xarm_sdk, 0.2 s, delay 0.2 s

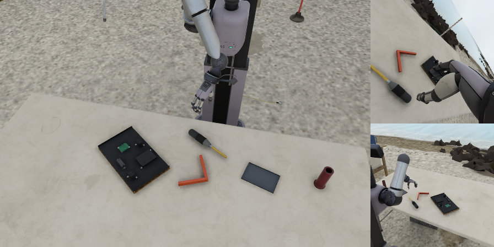R 463 -43 242, 0 0 -100, 86 -51 0, 60, tips 12 3 105, 18 76 105, 4 76 105, -11 76 102. Base. Camera 1316 72 1125, -64 -15 -76, -21 98 -1
arm.set_servo_cartesian([463.0, -43.0, 242.1, -179.9, -0.1, 59.4])
arm.set_gripper_position(632)
arm.move_thumb(12.1, 3.4, 104.6)
arm.move_index(17.7, 75.6, 105.3)
arm.move_middle(3.6, 76.2, 104.9)
arm.move_ring(-10.8, 75.5, 102.4)
base.move(0.0, 0.0, 0.0)

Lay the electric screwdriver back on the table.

finish()
